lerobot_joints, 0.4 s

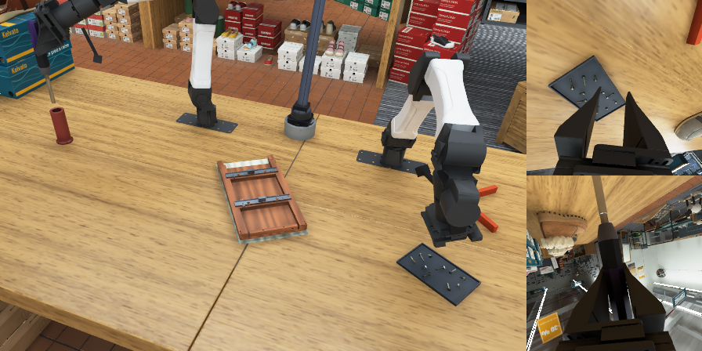R joints -52 -7 97 24 90 0, 328 -646 281, 56 -71 -42, 79 61 0, 28. L joints -15 33 76 71 107 4, 406 441 70, -7 28 -96, -31 91 28, 40. Camera 1211 289 725, -77 -26 -59, -34 94 3
{"right_j1.pos": -52.4, "right_j2.pos": -6.7, "right_j3.pos": 97.5, "right_j4.pos": 24.2, "right_j5.pos": 89.6, "right_j6.pos": 0.0, "right_grip.pos": 37, "left_j1.pos": -15.1, "left_j2.pos": 32.5, "left_j3.pos": 75.6, "left_j4.pos": 71.5, "left_j5.pos": 106.5, "left_j6.pos": 3.5, "left_grip.pos": 53}

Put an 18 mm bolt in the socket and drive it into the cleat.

{"right_j1.pos": -47.0, "right_j2.pos": -3.2, "right_j3.pos": 86.0, "right_j4.pos": 29.1, "right_j5.pos": 86.1, "right_j6.pos": 0.4, "right_grip.pos": 24, "left_j1.pos": -19.9, "left_j2.pos": 31.4, "left_j3.pos": 76.7, "left_j4.pos": 70.6, "left_j5.pos": 101.2, "left_j6.pos": 35.2, "left_grip.pos": 36}
